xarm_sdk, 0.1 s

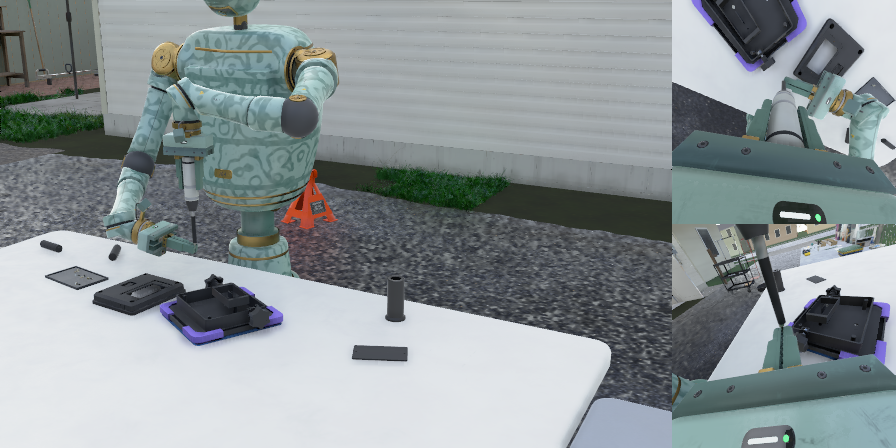R 373 71 120, -17 97 -19, 98 18 0, 2. L 373 83 285, 1 1 -100, 26 -97 -1, 34. Base. Camera 1780 1327 742, -82 -49 -29, -51 86 -1
right.set_servo_cartesian([373.1, 71.4, 120.3, 179.8, -79.0, 100.2])
right.set_gripper_position(12)
left.set_servo_cartesian([373.2, 82.5, 284.6, -179.7, -0.7, 15.1])
left.set_gripper_position(262)
base.move(0.0, 0.0, 0.0)

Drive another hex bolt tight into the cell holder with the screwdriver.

right.set_servo_cartesian([373.2, 71.4, 120.9, 179.8, -79.1, 100.3])
right.set_gripper_position(0)
left.set_servo_cartesian([373.5, 81.1, 281.1, -179.6, -0.6, 15.1])
left.set_gripper_position(0)
base.move(0.0, -0.1, 0.0)
